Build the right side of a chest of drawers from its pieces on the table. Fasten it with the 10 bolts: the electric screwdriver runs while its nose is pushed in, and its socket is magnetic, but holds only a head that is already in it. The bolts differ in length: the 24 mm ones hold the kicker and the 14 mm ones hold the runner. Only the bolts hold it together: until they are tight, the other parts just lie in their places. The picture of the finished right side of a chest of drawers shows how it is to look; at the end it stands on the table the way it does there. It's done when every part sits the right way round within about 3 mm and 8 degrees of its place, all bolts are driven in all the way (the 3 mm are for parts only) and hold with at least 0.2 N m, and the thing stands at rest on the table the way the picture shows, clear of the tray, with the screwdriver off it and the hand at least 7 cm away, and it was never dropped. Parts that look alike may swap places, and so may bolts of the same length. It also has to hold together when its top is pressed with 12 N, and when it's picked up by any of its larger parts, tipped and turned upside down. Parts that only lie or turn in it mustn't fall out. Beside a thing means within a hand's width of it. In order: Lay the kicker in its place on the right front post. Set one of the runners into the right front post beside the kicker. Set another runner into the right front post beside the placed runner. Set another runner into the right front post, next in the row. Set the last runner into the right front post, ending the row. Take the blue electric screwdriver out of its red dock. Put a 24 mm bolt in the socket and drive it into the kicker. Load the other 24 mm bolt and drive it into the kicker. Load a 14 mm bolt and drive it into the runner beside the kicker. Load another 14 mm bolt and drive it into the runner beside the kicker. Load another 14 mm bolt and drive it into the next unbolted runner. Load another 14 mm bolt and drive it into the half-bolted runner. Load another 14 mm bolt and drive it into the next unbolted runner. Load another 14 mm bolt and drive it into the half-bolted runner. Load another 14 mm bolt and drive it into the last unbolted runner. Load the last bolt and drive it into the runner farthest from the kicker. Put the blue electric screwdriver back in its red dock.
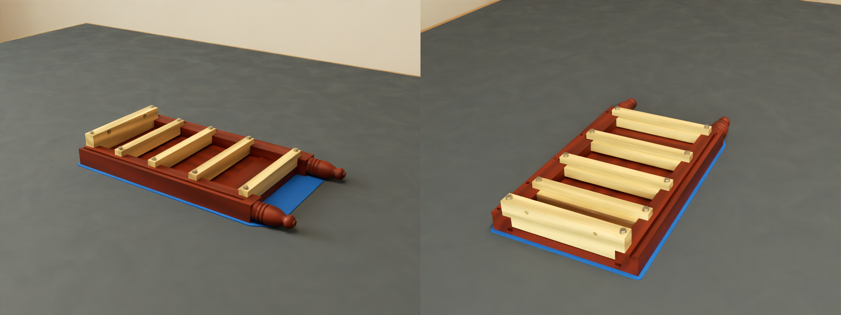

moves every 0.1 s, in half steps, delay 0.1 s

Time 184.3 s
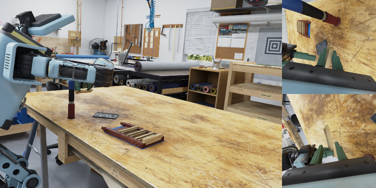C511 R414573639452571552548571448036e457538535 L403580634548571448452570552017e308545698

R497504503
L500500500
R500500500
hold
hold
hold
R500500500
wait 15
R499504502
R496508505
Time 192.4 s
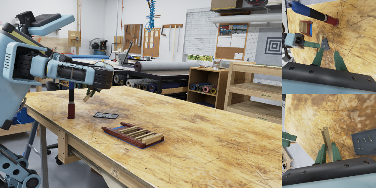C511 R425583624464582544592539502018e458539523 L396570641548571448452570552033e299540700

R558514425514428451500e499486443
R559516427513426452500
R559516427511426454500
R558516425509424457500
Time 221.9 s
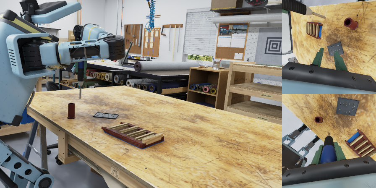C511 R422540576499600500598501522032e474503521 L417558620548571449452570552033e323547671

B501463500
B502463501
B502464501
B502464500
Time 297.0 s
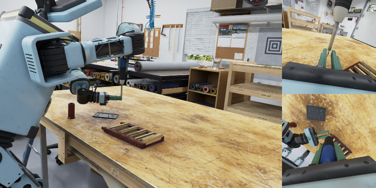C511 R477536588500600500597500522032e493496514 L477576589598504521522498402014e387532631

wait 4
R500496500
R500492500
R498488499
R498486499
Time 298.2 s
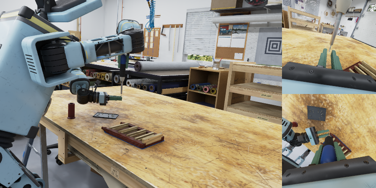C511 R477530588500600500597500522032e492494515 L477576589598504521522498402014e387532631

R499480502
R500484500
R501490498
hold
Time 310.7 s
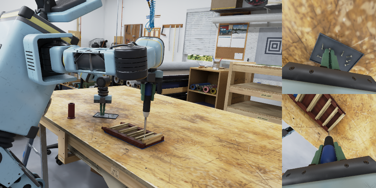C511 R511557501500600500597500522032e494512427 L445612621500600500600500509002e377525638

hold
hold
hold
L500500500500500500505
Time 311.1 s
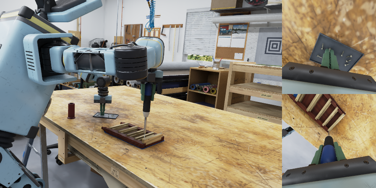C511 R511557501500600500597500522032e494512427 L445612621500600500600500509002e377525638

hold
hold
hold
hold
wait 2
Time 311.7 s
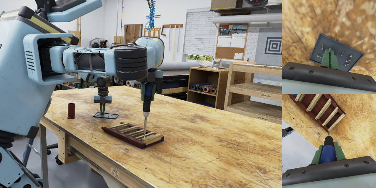C511 R511557501500600500597500522032e494512427 L445612621500600500600500509002e377525638

hold
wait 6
R499500504
R499504513
R499508513
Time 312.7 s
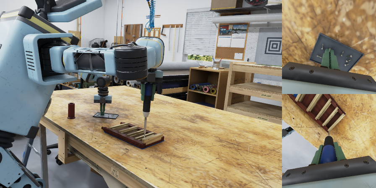C511 R511558502500600500598500522032e495512428 L445612621500600500600500509002e377525638

R499508507
R499508502
R500508500
R500508500
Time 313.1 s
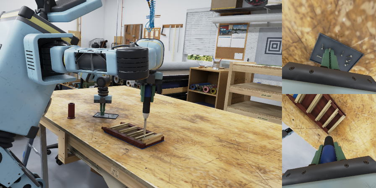C511 R511560503500600500597500522032e495513428 L445612621500600500600500509002e377525638

R500508500
R500510500
R500508500
R500508500
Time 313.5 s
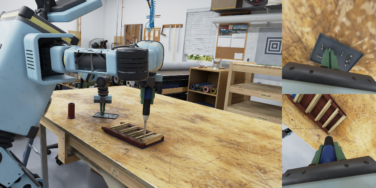C511 R511562503500600500597500522032e495514428 L445612621500600500600500509002e377525638

R500508500
R500508497
R500508497
R501510498
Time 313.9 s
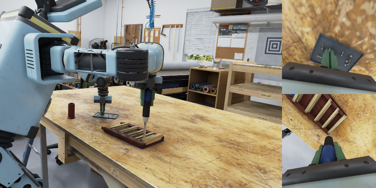C511 R511564503500600501598500522032e495514428 L445612621500600500600500509002e377525638

hold
hold
hold
R500508500
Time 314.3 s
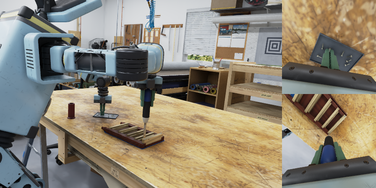C511 R511564503500600501597500522032e495514428 L445612621500600500600500509002e377525638

hold
R499508502
hold
hold
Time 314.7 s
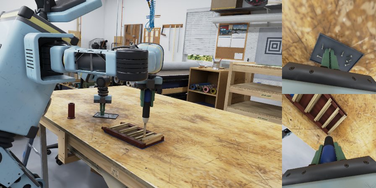C511 R511565504500600500597500522032e495514428 L445612621500600500600500509002e377525638

R500508497
hold
R501508496
R503508497
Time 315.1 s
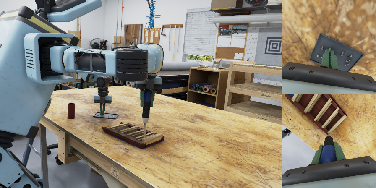C511 R511565503500600501597500522032e495514428 L445612621500600500600500509002e377525638

hold
hold
R500508500
hold
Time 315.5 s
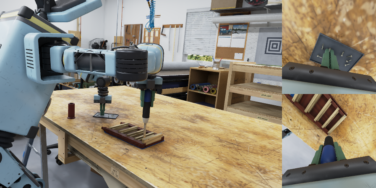C511 R511565503500600501598500522032e495514427 L445612621500600500600500509002e377525638

R500508500
hold
hold
hold
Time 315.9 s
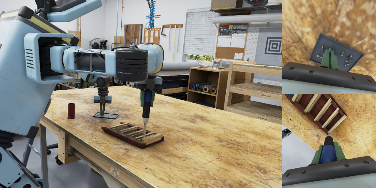C511 R511565503500600501597500522032e495514428 L445612621500600500600500509002e377525638

hold
hold
hold
hold
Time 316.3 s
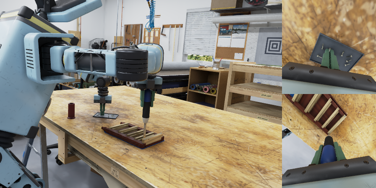C511 R511565503500600501597500522032e495514428 L445612621500600500600500509002e377525638

hold
hold
hold
R500510500
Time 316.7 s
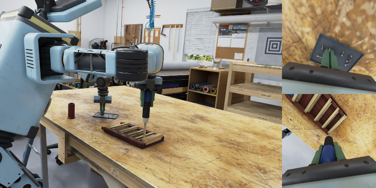C511 R511565503500600500597500522032e495514428 L445612621500600500600500509002e377525638

hold
R501508498
R501508498
hold
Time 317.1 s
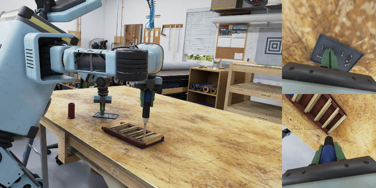C511 R511565503500600500597500522032e495514428 L445612621500600500600500509002e377525638

hold
hold
hold
hold
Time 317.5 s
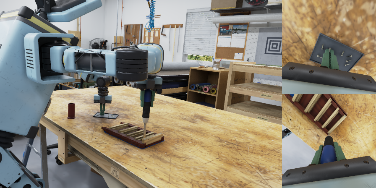C511 R511565503500600501598500522032e495514428 L445612621500600500600500509002e377525638

hold
hold
hold
hold
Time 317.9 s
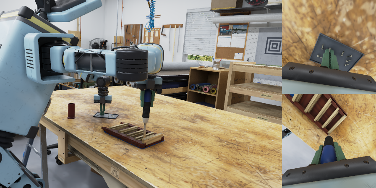C511 R511565503500600501597500522032e495514428 L445612621500600500600500509002e377525638

R500510500
hold
R501508498
R501508498
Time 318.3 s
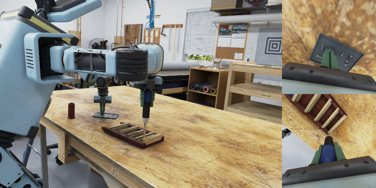C511 R511565503500600500597500522032e495514428 L445612621500600500600500509002e377525638

hold
hold
hold
hold
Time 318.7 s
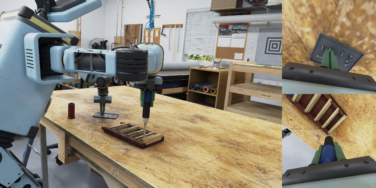C511 R511565503500600501597500522032e495514428 L445612621500600500600500509002e377525638

hold
R500510500
hold
R501508498
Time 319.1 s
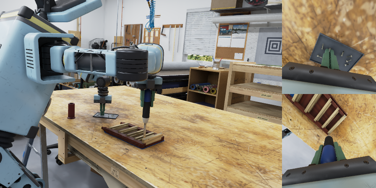C511 R511565503500600500598500522032e495514428 L445612621500600500600500509002e377525638

R501508498
hold
hold
hold
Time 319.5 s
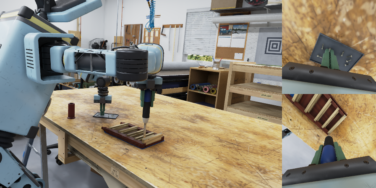C511 R511565503500600501597500522032e495514428 L445612621500600500600500509002e377525638

hold
hold
hold
Re499640523
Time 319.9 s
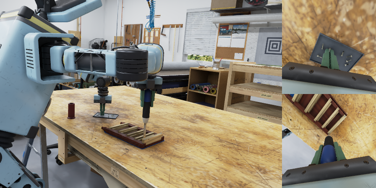C511 R511565503500600501597500522032e495514428 L445612621500600500600500509002e377525638

hold
hold
hold
R506508484
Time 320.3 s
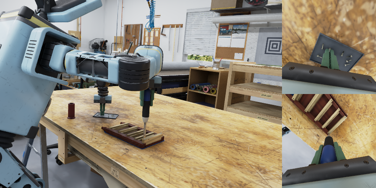C511 R511564505501600498597500525032e497526432 L445612621500600500600500509002e377525638

R506508487
R502506494
R500506500
R497506500
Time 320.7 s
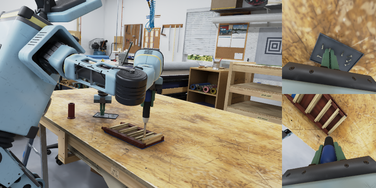C511 R511564504499600502597500522032e495531431 L445612621500600500600500509002e377525638

hold
R498508499
R498508496
hold
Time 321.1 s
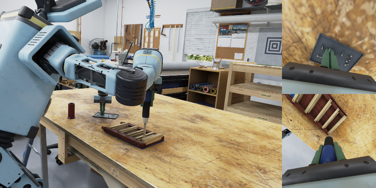C511 R511564504500600501597500522032e495531431 L445612621500600500600500509002e377525638

R502506494
hold
R503506497
R501506498
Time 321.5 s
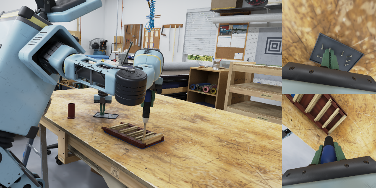C511 R511565503499600501597501522032e495531430 L445612621500600500600500509002e377525638

hold
R503506500
hold
R500506500
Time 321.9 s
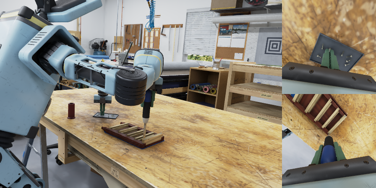C511 R512565503499600501597501522032e495531430 L445612621500600500600500509002e377525638

R499506502
hold
hold
hold
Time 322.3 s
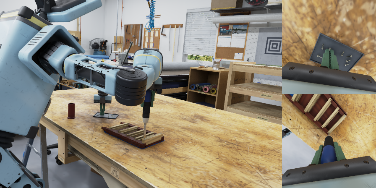C511 R511565503500600500598500522032e495532431 L445612621500600500600500509002e377525638

hold
hold
Re497514503
hold
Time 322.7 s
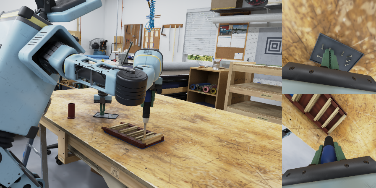C511 R511565503500600500597500522032e495533431 L445612621500600500600500509002e377525638

hold
R499506502
R497506503
R496506505
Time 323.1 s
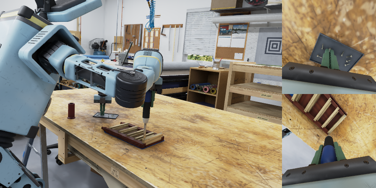C511 R511565503500600500598500522032e495533432 L445612621500600500600500509002e378525638

R496506502
R497506500
R498506499
R501506498
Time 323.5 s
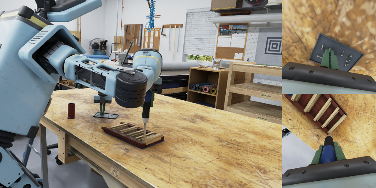C511 R511565503501600500598499522032e495533431 L445612621500600500600500509002e378525638

R503506497
R503506497
R504506498
R503506500
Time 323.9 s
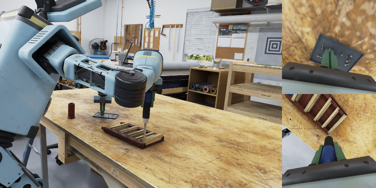C511 R512565503500600501597500522032e495533431 L445612621500600500600500509002e377525638

R502506501
R500506503
R499506504
R496506505
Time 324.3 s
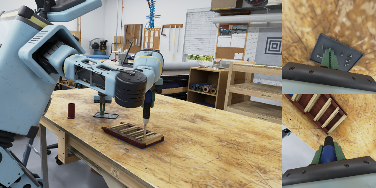C511 R512565503499600500597501522032e495533432 L445612621500600500600500509002e377525638

hold
hold
R499506502
R500506500
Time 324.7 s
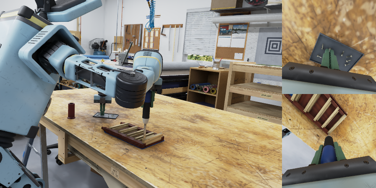C511 R511565503500600500598500522032e495534432 L445612621500600500600500509002e378525638

hold
hold
R500504500
hold
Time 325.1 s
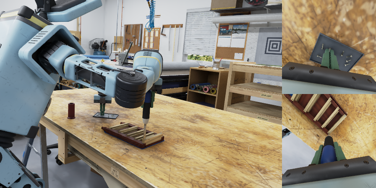C511 R511565503500600500597500522032e495533431 L445612621500600500600500509002e377525638

hold
Re499510502
R500506500
R500508500
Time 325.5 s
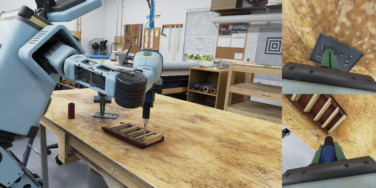C511 R511565503500600500597500522032e495534432 L445612621500600500600500509002e377525638

hold
R499508502
R499510502
hold
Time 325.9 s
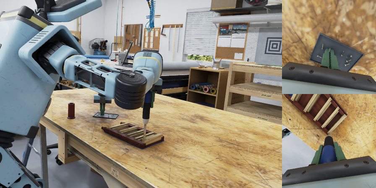C511 R511566503500600500597500522032e495535431 L445612621500600500600500509002e377525638

hold
R500508500
R500510500
hold
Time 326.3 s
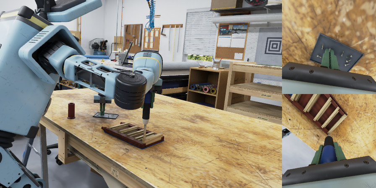C511 R511566503500600500597500522032e495535431 L445612621500600500600500509002e377525638

hold
hold
hold
hold
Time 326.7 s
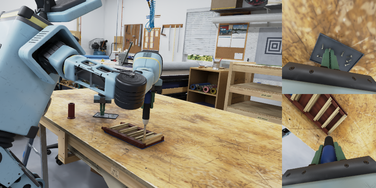C511 R511566503500600500597500523032e495535431 L445612621500600500600500509002e377525638

hold
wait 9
L500494500
R500506500 L500486500
R500502500e501490498 L505476497502504494500
